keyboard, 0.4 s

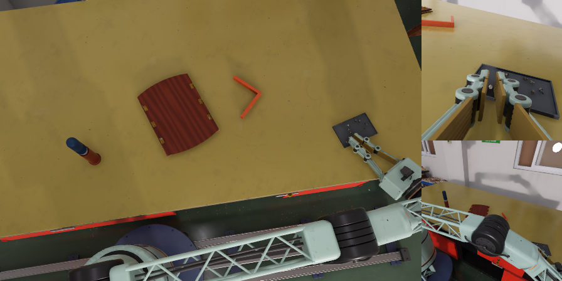R 545 1209 373, -56 29 77, 81 0 59, 11. Base. Camera 1235, -1 95 30, 100 1 0

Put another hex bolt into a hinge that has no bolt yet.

> a3 w4
